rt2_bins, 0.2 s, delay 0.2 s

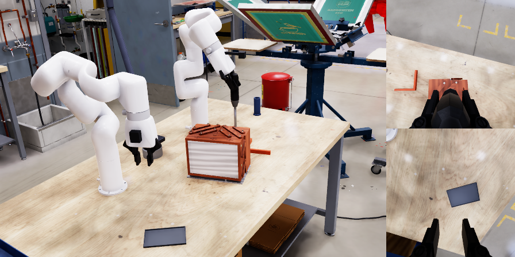R 400 -451 290, 0 0 -100, 92 40 0, 34. L 464 36 426, 48 13 -87, 26 -97 0, 34. Camera 1299 -1315 907, -57 73 -39, 80 59 -7

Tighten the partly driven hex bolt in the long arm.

0 128 128 128 128 128 128 157 132 126 128 127 127 125 255
